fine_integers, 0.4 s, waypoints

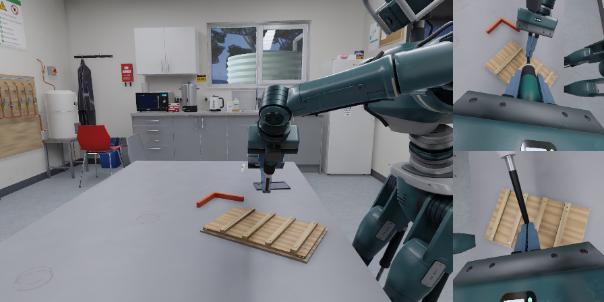R 470 100 125, 0 60 -80, 100 0 0, 2. L 471 224 235, -1 -71 -70, -100 1 0, 30. Base. Camera 529 948 404, 7 -98 -19, -100 -7 -1
46967,9988,12520,-18532,-18510,-6206,152,47077,22417,23516,17432,-17613,7327,3032,0,0,0

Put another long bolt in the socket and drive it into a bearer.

46941,10203,12614,-18477,-18479,-6287,1252,47013,22269,23471,17409,-17604,7225,0,-39,65,-3
